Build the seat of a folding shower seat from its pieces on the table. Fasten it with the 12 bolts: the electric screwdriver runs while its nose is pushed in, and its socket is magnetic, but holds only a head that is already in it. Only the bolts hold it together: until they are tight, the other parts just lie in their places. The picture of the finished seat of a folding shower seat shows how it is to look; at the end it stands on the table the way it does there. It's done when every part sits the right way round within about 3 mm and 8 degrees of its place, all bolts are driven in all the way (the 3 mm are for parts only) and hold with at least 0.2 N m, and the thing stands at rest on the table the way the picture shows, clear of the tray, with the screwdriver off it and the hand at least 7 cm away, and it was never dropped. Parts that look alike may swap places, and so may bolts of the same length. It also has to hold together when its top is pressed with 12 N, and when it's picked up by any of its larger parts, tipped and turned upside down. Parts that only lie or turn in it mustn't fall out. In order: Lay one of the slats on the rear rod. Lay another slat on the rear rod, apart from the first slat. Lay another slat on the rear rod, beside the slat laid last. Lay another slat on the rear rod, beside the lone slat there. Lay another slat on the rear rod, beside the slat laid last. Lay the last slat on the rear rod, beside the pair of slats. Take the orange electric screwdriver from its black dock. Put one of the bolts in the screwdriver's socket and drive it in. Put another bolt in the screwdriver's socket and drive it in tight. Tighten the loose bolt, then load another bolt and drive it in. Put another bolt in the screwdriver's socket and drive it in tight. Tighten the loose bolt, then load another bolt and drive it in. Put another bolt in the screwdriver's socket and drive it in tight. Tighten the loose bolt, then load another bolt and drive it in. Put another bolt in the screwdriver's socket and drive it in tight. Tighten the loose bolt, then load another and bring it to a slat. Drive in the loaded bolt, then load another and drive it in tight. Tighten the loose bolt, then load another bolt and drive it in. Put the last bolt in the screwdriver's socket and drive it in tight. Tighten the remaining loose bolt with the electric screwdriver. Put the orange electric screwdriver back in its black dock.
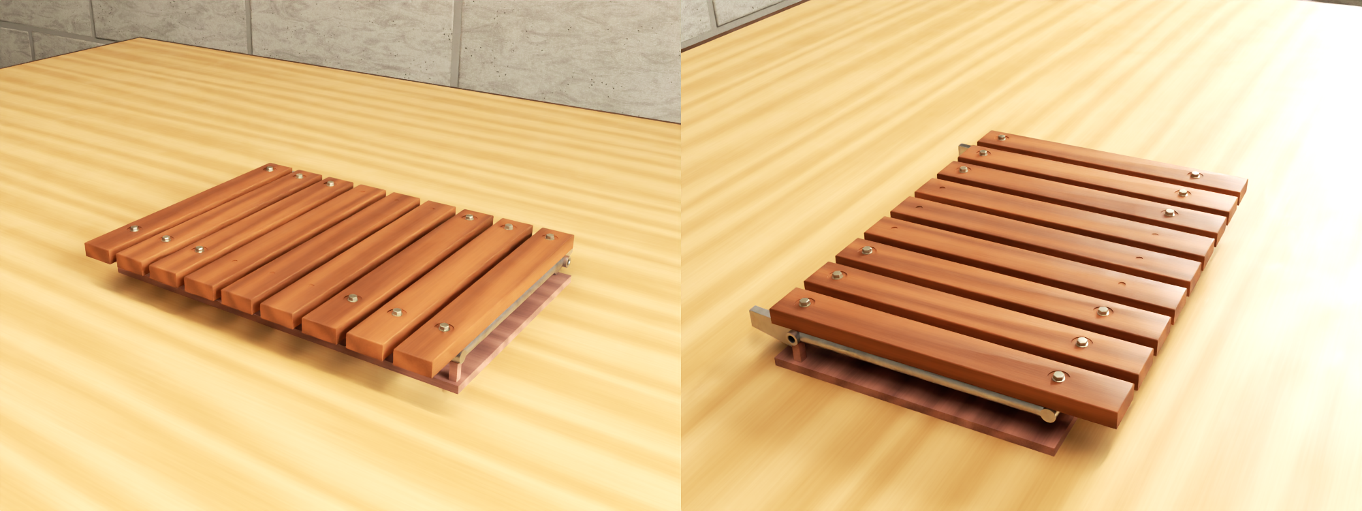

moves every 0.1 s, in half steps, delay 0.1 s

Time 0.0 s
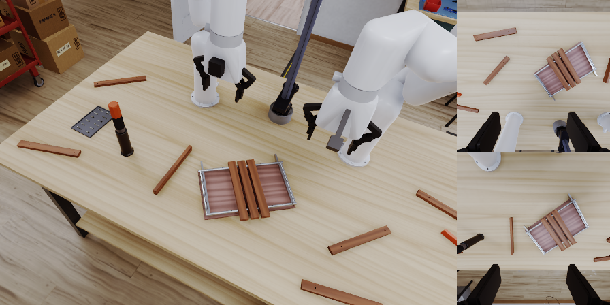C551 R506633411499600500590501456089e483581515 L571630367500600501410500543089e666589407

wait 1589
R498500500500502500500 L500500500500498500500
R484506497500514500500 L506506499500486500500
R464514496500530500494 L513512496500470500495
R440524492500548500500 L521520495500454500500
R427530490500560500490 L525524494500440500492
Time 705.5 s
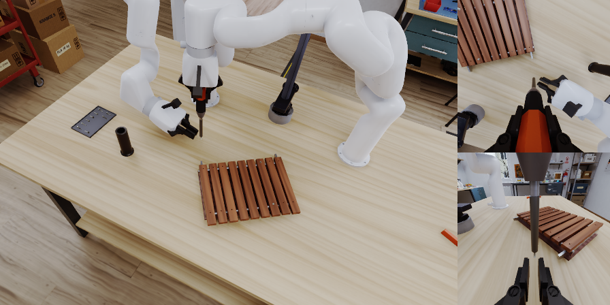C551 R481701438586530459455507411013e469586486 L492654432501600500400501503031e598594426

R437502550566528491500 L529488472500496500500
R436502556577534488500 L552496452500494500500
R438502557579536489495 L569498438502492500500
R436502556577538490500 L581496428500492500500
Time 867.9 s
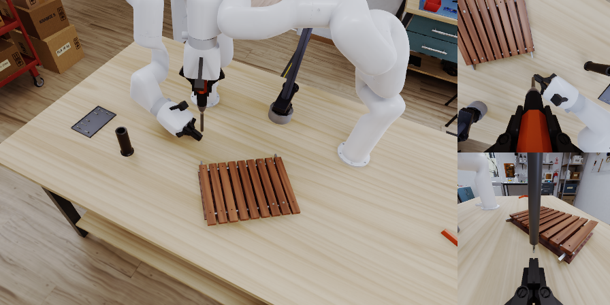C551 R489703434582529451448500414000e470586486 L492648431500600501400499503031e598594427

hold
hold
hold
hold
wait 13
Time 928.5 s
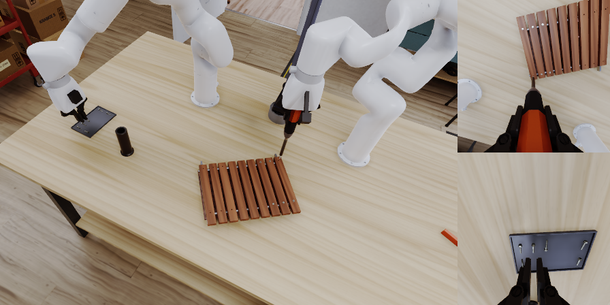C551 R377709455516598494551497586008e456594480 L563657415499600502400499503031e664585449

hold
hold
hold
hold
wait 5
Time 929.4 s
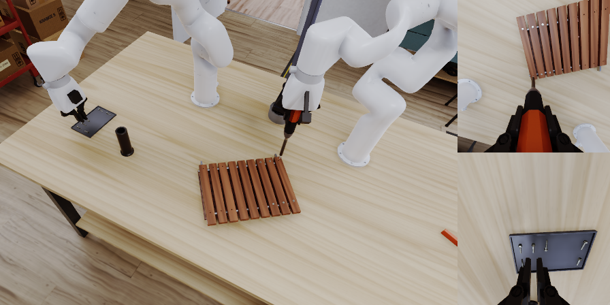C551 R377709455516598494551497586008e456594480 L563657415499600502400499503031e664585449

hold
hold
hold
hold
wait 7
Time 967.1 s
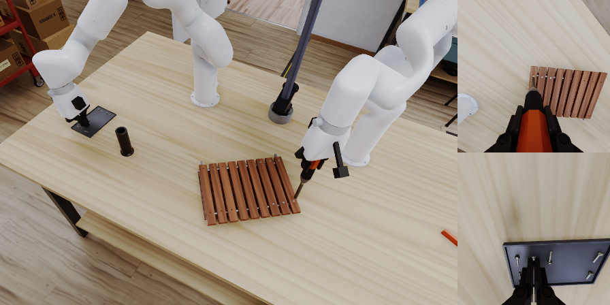C551 R378716455516598493550498587001e454596479 L570660374499600502404500473031e652581440

L500508500
L500508500
L500508500
L500506500
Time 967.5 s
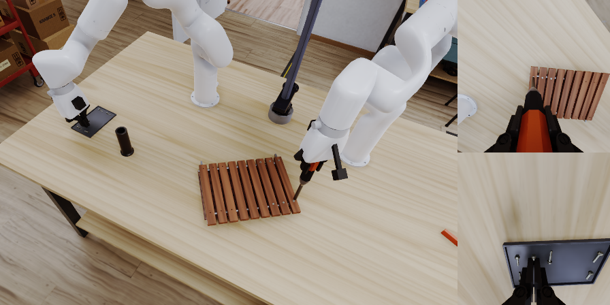C551 R378716455516598493550498587001e454596479 L570662374499600502404499473031e652580440

L500508500
L500508498
L500508500
L500504500
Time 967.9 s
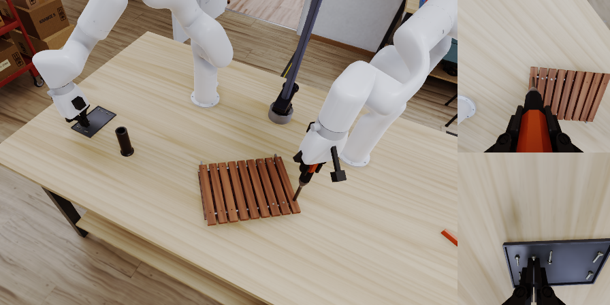C551 R378716455516598493550498587001e454596479 L570664373499600502404500473031e651580439

hold
hold
hold
hold
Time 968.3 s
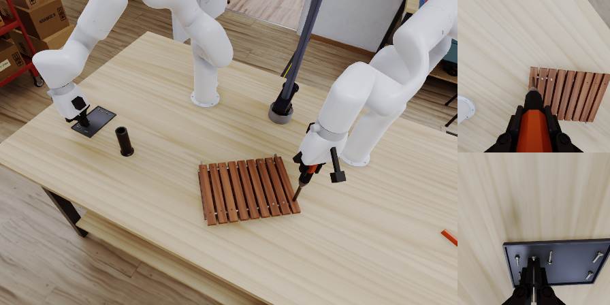C551 R378716455516598493550498587001e454596479 L570664373499600502404499473031e651580439

hold
hold
L500504500
L500506500
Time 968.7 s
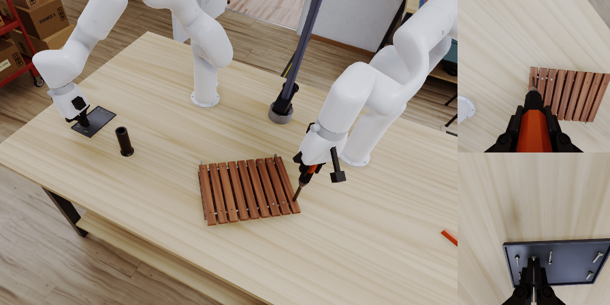C551 R378716455516598493550498587001e454596479 L570664374499600502404499473031e651580439

L500508500
L500510500
hold
L502508500
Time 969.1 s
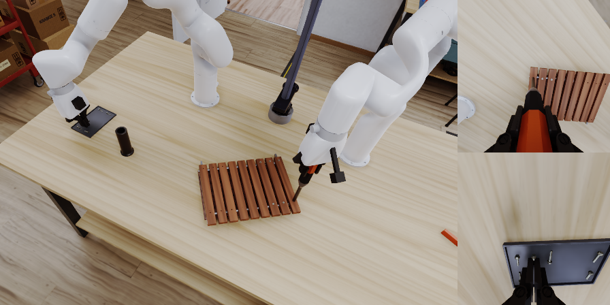C551 R378716455516598493550498587001e454596479 L570665373499600502404500473031e651580439

L500506500
hold
L500508500
L500508500
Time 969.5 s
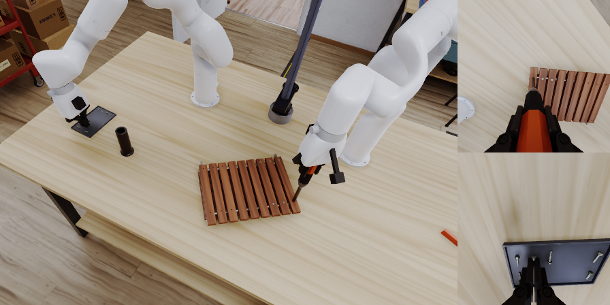C551 R378716455516598493550498587001e454596479 L570665373499600502404500473031e651580439

L500510500
hold
L502510500
hold
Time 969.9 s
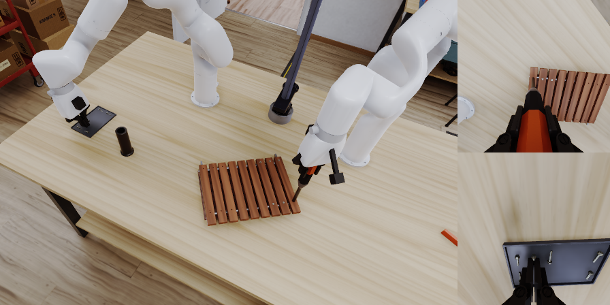C551 R378716455516598493550498587001e454596479 L570666373499600502404500473031e651580439

hold
hold
L500510500
hold
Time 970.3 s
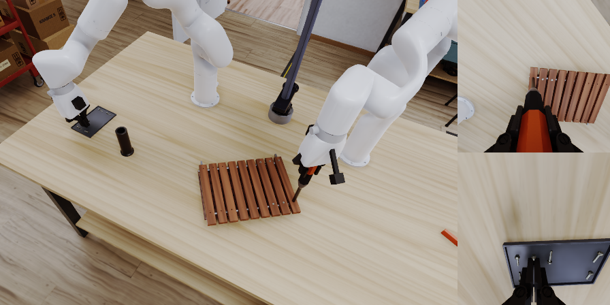C551 R378716455516598493550498587001e454596479 L570666373499600502404499473031e651580439

hold
hold
L502510500
hold
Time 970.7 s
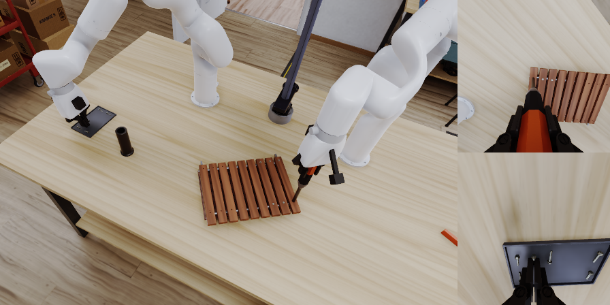C551 R378716455516598493550498587001e454596479 L570666373499600502404500473031e651580439

hold
L500510500
hold
hold
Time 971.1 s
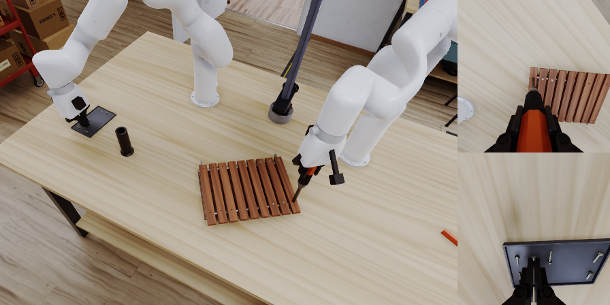C551 R378716455516598493550498587001e454596479 L570666373499600502404500473031e651580439

hold
L502510500
hold
hold
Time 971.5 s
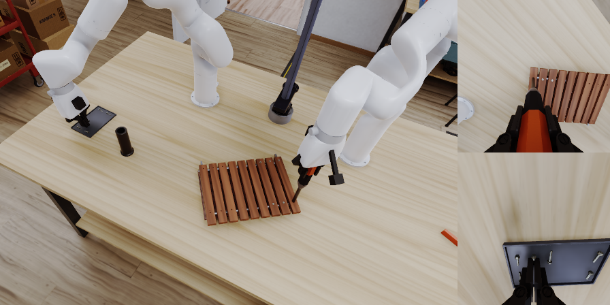C551 R378716455516598493550498587001e454596479 L570666373499600502404500473031e651580439

hold
hold
hold
hold
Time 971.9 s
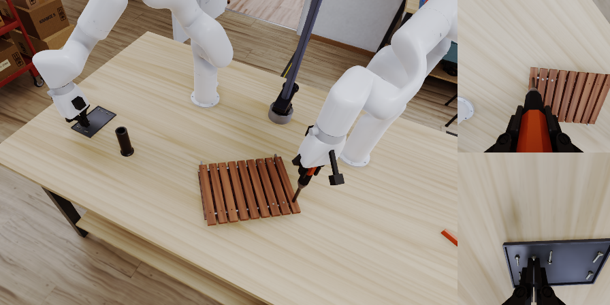C551 R378716455516598493550498587001e454596479 L570667373499600502404500472031e651580439

hold
hold
hold
hold
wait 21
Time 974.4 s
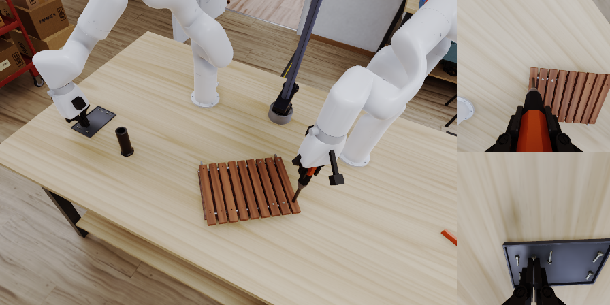C551 R378716455516598493550498587001e454596479 L570667373499600502404500473031e651580439

hold
hold
hold
hold
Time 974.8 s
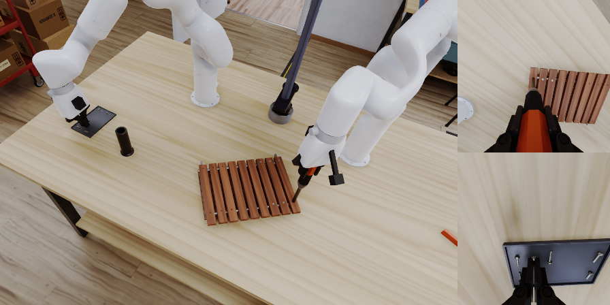C551 R378716455516598493550498587001e454596479 L570667373499600502404500473031e651580439

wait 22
R502500500
R502484500 L502494500
R504464503500498500500 L500480502
R512454502494488499500 L490476509498502500500
R530462503488476496500 L475470518500504500500
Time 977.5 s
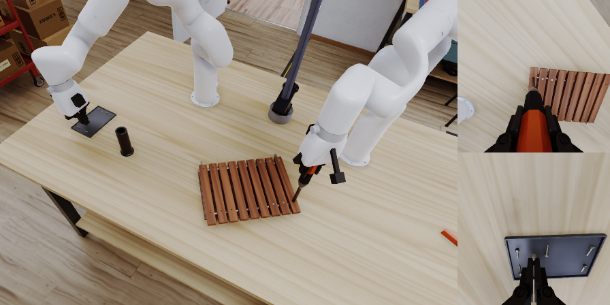C551 R379711456516598493549498587001e455595480 L570665374499600501404499473031e652580439

R558482507479456491500 L452472533500506500500
R578488507469438489500 L433478548500508500500
R593494513463430490500 L421482560500510500500
R602494511459428489500 L417482563500508500500
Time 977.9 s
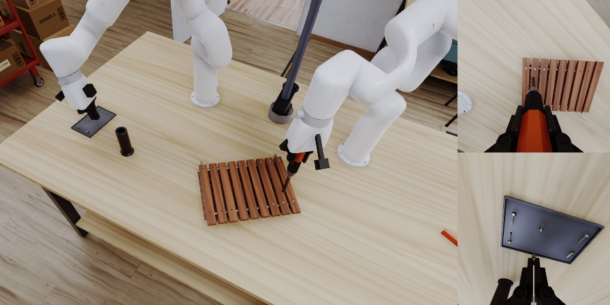C551 R392707457527595484515512598001e460590486 L559660382499600502402500478031e649580438

R601494515457428491500 L416482565500508500500
R603494515455428493500 L414480567500510500500
R599492514450430496500 L417480563500510502500
R595490512448434497500 L415480563500510502500
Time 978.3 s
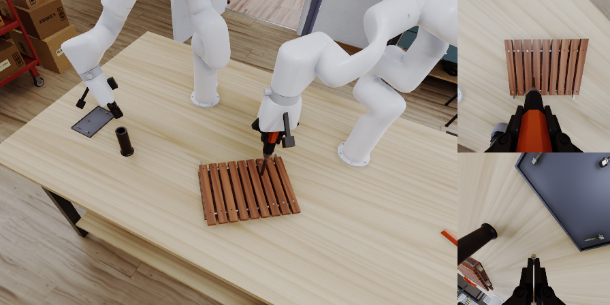C551 R416706461544585472461546580001e469584495 L539656397499600502401500485031e638580434

R594494507445436499500 L415478563500510500500
R596496497443436503500 L413476563500510500500
R596498481440440504500 L417478561500510502500
R596496471438442506500 L415480561500510502500
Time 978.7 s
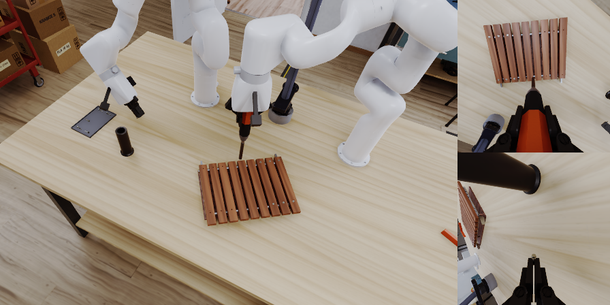C551 R434705461557574464436567538001e472583498 L523652408499600501400500491031e629581431

R593496463436446508500 L417482563500510500500
R588494458434450509500 L417482561500508500500
R588494456432454509500 L417482561500508500500
R589492454427454512500 L416480565500510502500
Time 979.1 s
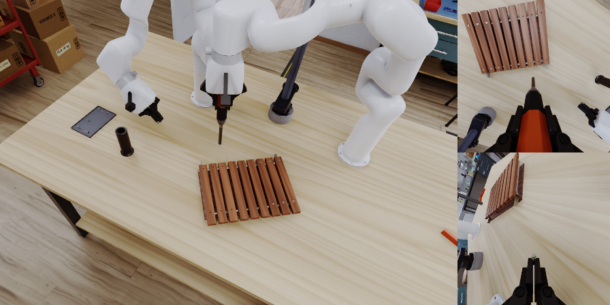C551 R453704454568559457429567479001e474582498 L505649421500600501400500498031e614585428

R585492453425460514500 L431486551500508502500
R585494453424462516500 L445490538
R582496455427466514500 L470506519500502500500
R582494457427470514500 L487518508
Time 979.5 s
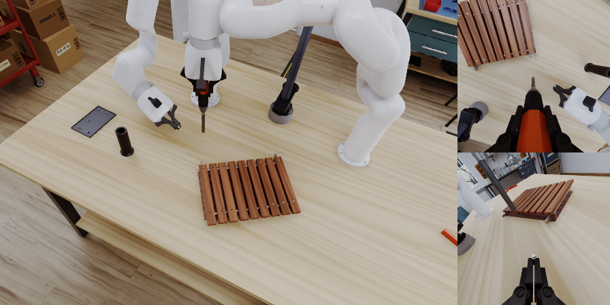C551 R473703443578539451439529426001e471584494 L492648431500600501400500503031e598594428

R576496460441478511500 L498516502
R560500465460486508500
R547502471481492505500
R534504479
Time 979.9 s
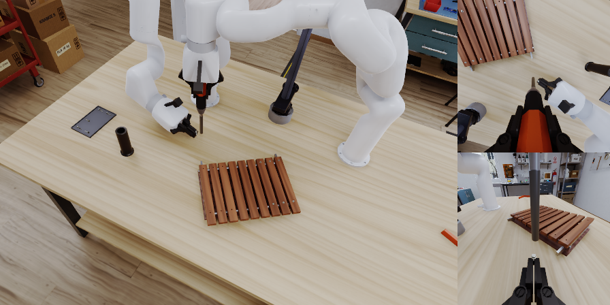C551 R486702436582528451448501414001e468586489 L491650431500600501400500503031e598594428

R518502487
R507502495
L500498500
hold
hold
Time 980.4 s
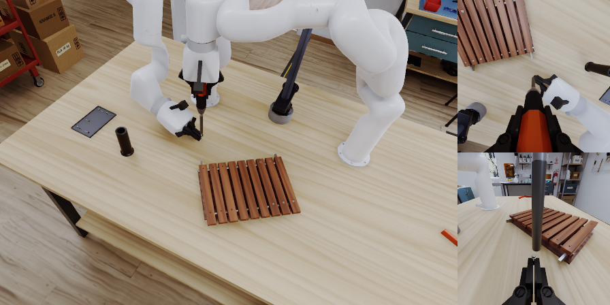C551 R489703434582529451448501414001e469585489 L492650431500600501400500503031e598594428

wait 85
L500500502
L500504502
L501508504
R500498500 L502508502
L500506502
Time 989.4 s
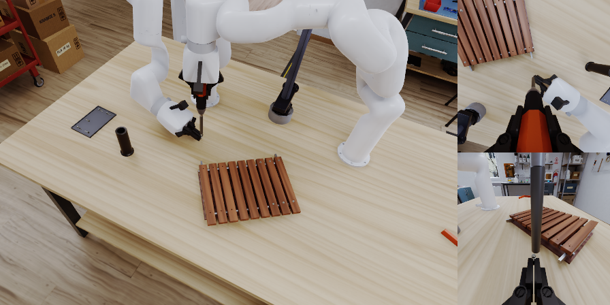C551 R489703434582529451448501414001e469585489 L492652431500600501400500503031e598593428

L500504502
L500504502
hold
hold
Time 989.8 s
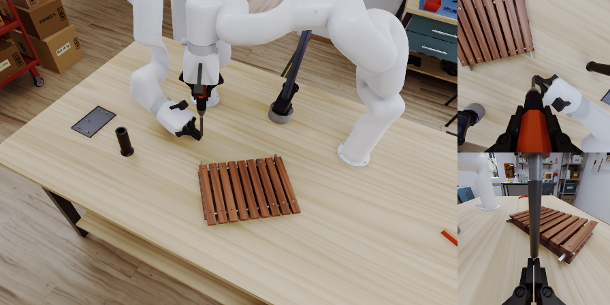C551 R489703434582529451448501414001e469585489 L492652432500600501400500503031e598593428

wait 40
L500502500
L502506502
L502512502
L502518500
R500498500 L500520500
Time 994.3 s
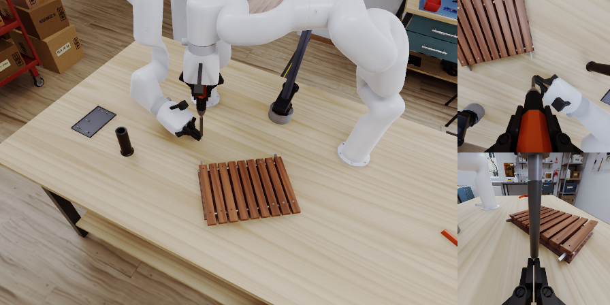C551 R489703434582529451448501414001e469585489 L492653432499600501400499503031e599593428

L500518500
R500496500498500498500 L500516500
hold
L500508498
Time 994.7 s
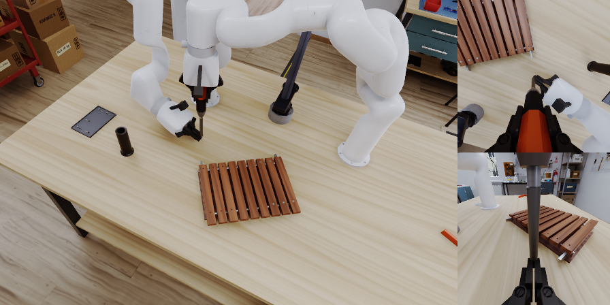C551 R489703434582529450448501415002e469586489 L491655432500600501400500503031e598594428

L500502500
L500498500
hold
hold
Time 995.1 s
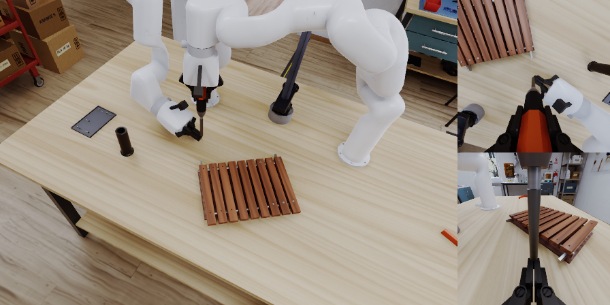C551 R489703434582529451448501414002e469586489 L492654432500600501400500503031e598593428

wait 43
L500504500
L500510500
L498514500
L498514500
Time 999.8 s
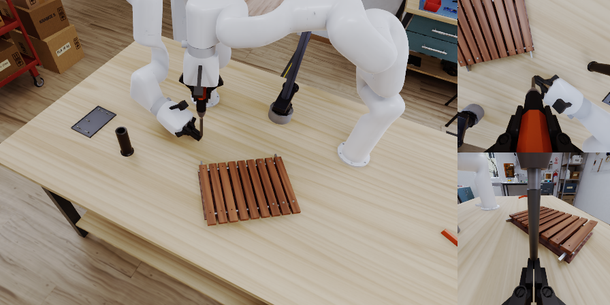C551 R489703434582529451448501415002e468586489 L491655432500600501400500503031e598594428

L500510500
L500502500
L500498500
L500500500
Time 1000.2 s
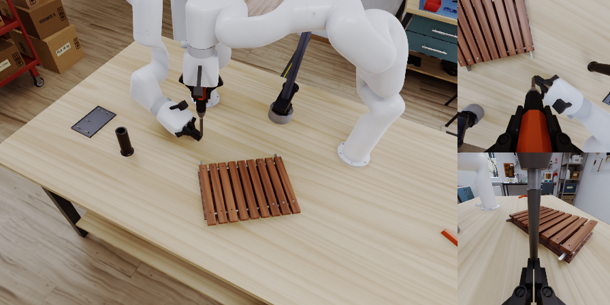C551 R489703434582529451448501415002e468586488 L491654432500600501400500503031e598594428

hold
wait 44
L500498500
L500492500
L500484500
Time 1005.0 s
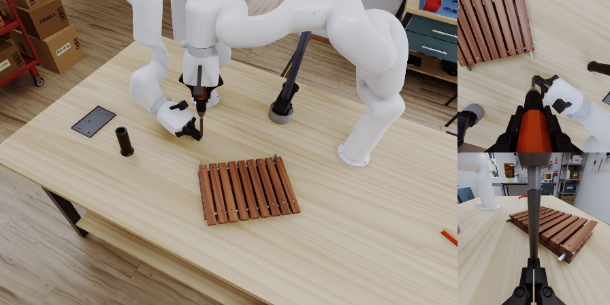C551 R489703434582529451448501414002e468586489 L492654432500600501400500503031e598593428

L500478500
L500474500
L500478500
L500486500
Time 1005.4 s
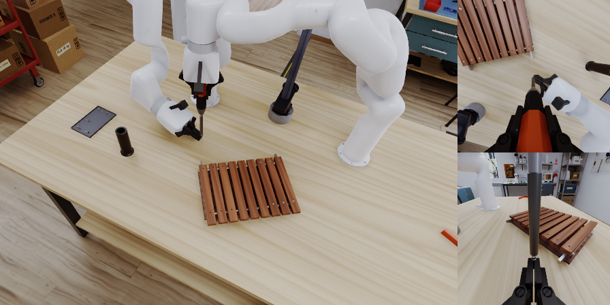C551 R489703434582528451448501414002e468586489 L492651432500600501400500503031e598594428

hold
hold
hold
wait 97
R484496510
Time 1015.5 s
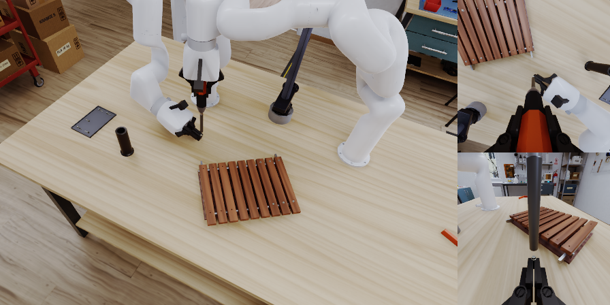C551 R489703434582528451448501414002e468586489 L492649432500600501400500503031e598594428

R466492521502500498500
R442492531519508497500
R433498538538516492500
R418502541559524487500
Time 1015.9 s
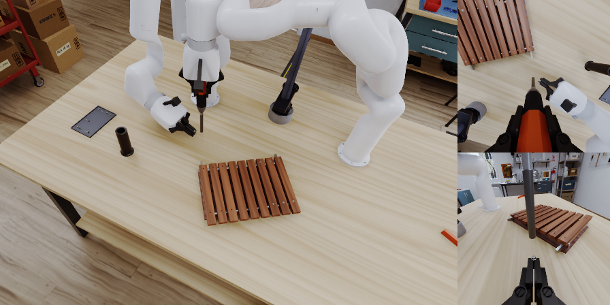C551 R479702440580533450443513419002e470584492 L492649432500600501400500503031e598594428

R416504545574530484500
R409506546580534485500
R411508548578538484500
R411510548575542486500
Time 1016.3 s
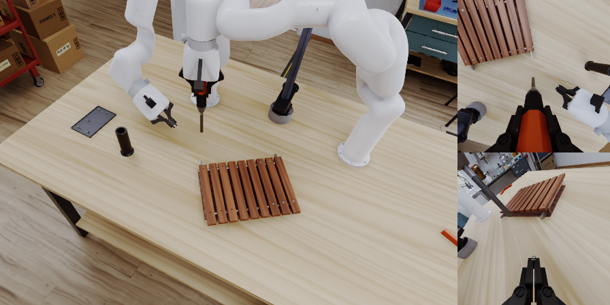C551 R463702448574549453432552448002e473583496 L492649432500600501400500503031e598594428

R406512552575546488500
R407512548573550488500
R408512544571554489500
R405510533570558493500
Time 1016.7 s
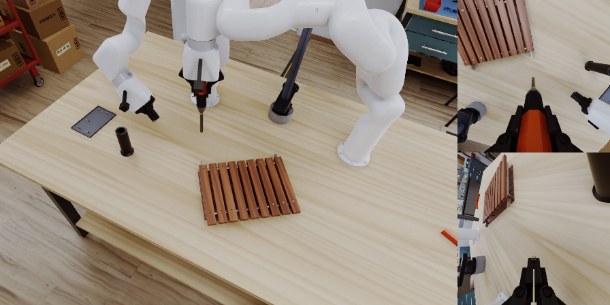C551 R441705459562568461432571515002e473583498 L492649432500600501400500503031e598594428

R403506521566560495500
R398506506563564496500
R401506496559566498500
R401506488555566501500
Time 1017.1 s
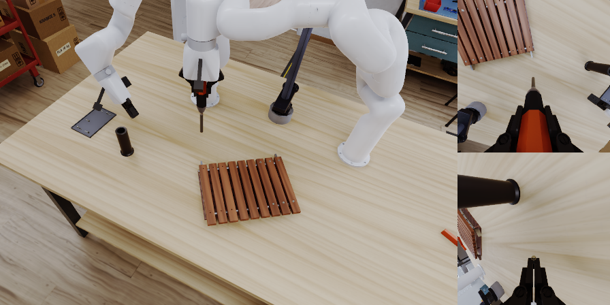C551 R423706461550581469450557566002e470583497 L492649432500600501400500503031e598594428

R393506484554572505500
R395508483550574506500
R397506485545574507500
R399506487543576511500
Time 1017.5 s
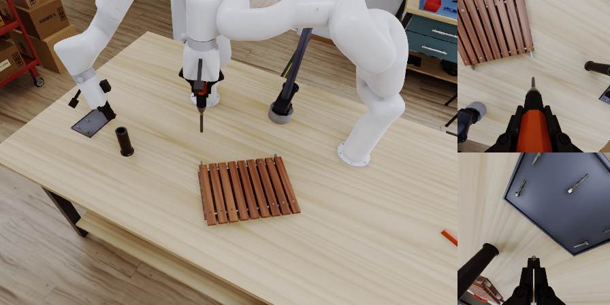C551 R399707458532593480500521598002e463588489 L492649432500600501400500503031e598594428

R403506484540576513500
R421508485533564511500e475524469
R439508490525548508500
R464512494515530507500
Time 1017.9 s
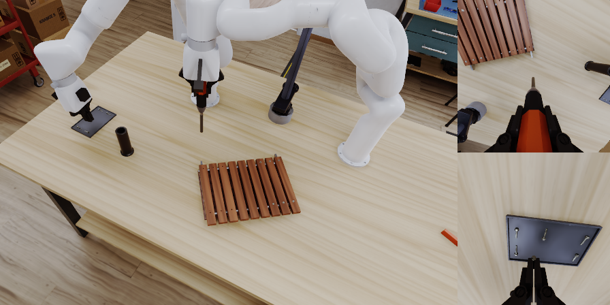C551 R381709455518598492544499590002e457592482 L492649432500600501400500503031e598594428

R481514495508514503500
R492518499
R498520500500502500500
R500520500
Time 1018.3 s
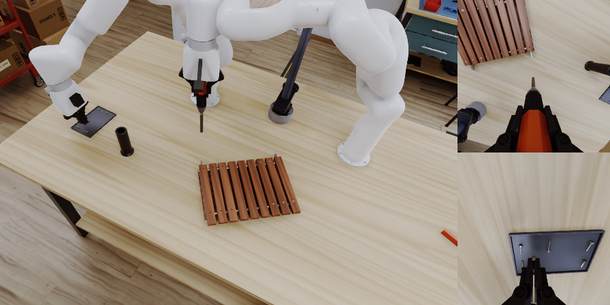C551 R379712454517598494550497587002e455595480 L492649432500600501400500503031e598594428

R500520500
R500514500
R500504498500500500514
R500500502500500500503
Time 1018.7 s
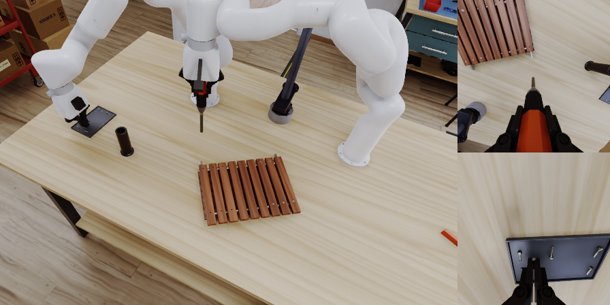C551 R379715454516598494550497587002e454596479 L492649432500600501400500503031e598594428

hold
hold
R500498498
R500488500
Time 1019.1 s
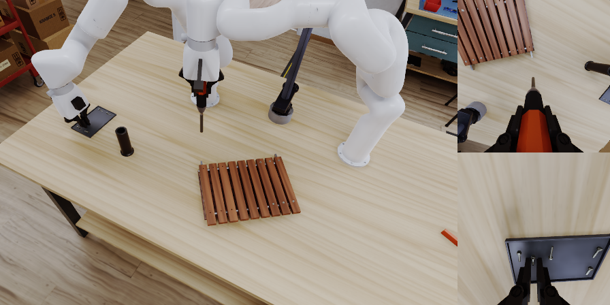C551 R379715454517598494550497587008e454596479 L492649432500600501400500503031e598594428

R500474500
R498468502
R498474500
R500484500
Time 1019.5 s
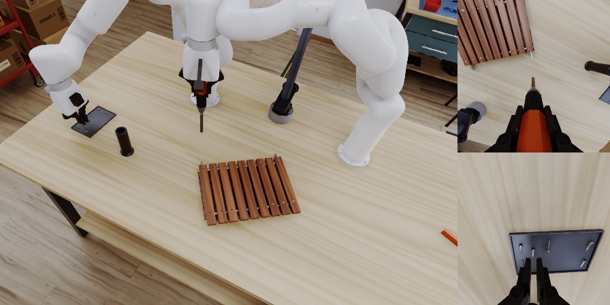C551 R379710454517598494550497587008e456594481 L492649432500600501400500503031e598594428

hold
hold
hold
hold
hold
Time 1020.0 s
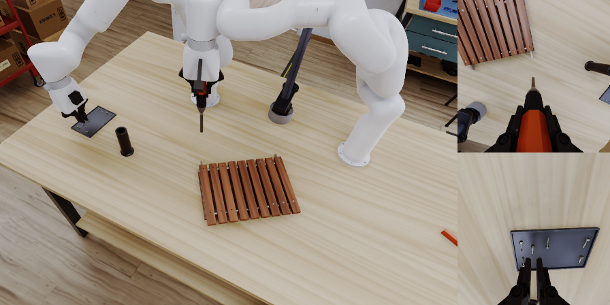C551 R379709454517598494550497587008e456594481 L492649432500600501400500503031e598594428

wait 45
R502506498
R505522497
R507534495498500500500
R507528497
